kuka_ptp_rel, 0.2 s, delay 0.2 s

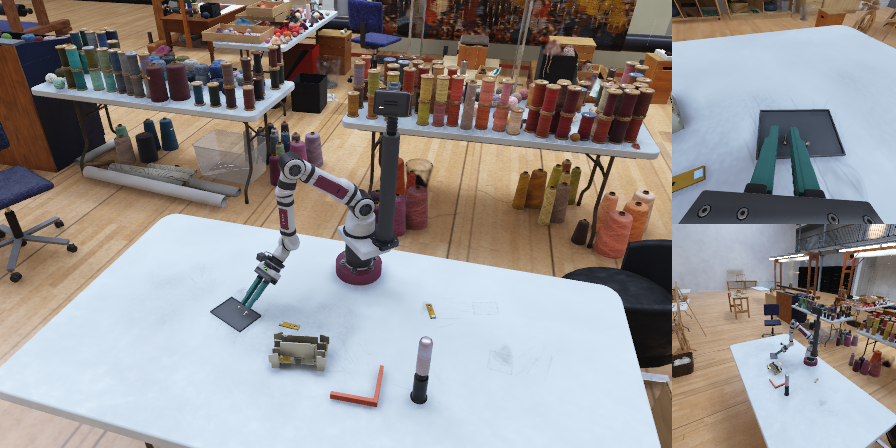R joints 7 45 136 141 62 -17, 440 21 49, 75 22 -62, 27 -96 -1, 15. Camera 774 1251 1174, -40 -73 -55, -88 48 0

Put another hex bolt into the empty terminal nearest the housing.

PTP_REL {A1 -0.29, A2 0.41, A3 0.11, A4 0.55, A5 0.95, A6 -0.50}
